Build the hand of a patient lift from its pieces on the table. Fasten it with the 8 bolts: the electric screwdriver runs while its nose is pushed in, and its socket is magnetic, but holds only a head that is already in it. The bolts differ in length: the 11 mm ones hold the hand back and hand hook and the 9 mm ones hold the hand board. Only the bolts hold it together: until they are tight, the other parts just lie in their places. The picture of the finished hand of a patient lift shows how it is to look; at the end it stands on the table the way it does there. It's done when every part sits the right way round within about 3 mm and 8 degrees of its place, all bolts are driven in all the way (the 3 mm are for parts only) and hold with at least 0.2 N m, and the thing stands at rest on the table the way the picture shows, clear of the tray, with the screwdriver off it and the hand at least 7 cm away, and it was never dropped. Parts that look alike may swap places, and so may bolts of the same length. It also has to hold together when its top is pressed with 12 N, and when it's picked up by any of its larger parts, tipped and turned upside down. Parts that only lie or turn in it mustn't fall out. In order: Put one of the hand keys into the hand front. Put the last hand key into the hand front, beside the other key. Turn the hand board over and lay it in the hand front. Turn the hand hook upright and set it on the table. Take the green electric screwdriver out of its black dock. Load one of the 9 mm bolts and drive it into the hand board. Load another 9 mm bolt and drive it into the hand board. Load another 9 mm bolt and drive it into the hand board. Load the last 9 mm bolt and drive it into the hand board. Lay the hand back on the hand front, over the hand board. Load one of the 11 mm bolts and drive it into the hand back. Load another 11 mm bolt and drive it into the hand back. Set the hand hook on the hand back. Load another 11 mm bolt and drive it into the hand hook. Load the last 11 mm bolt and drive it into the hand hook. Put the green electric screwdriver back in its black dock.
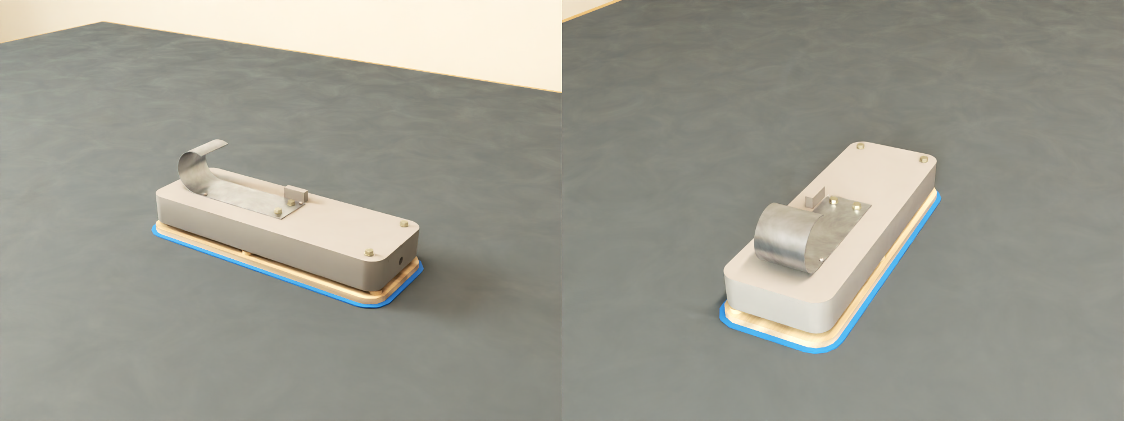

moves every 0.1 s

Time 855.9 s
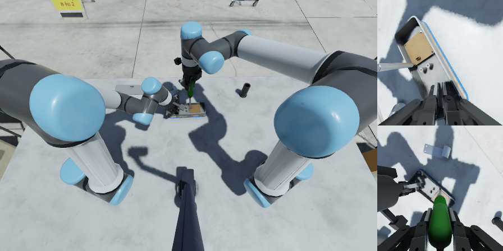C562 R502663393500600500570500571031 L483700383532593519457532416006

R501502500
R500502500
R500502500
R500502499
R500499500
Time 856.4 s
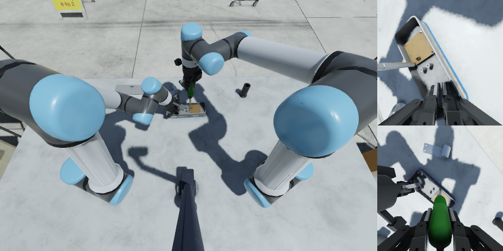C562 R502664393500600500570500571031 L483700383532593519457532416006

hold
hold
hold
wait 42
R499500500
R499501500
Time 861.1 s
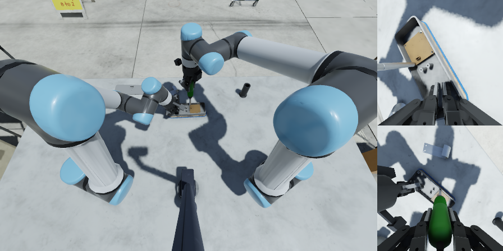C562 R502664393500600500570500571031 L483700383532593519457532416006

R499501499
hold
R500501499
R501501499
hold
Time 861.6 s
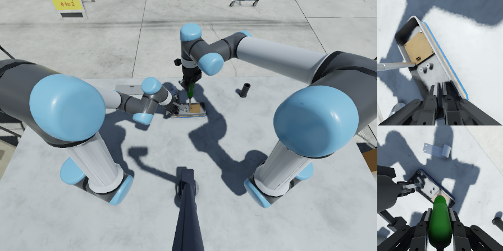C562 R502664393500600500570499571031 L483700383532593519457532416006

R501500500
R501500501
hold
R499501501
hold
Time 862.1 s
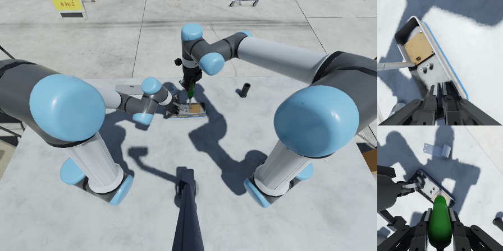C562 R502664393500600500570500571031 L483700383532593519457532416006

R499500500
hold
hold
R500500500
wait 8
R500501500
hold
R500502500
R500503500
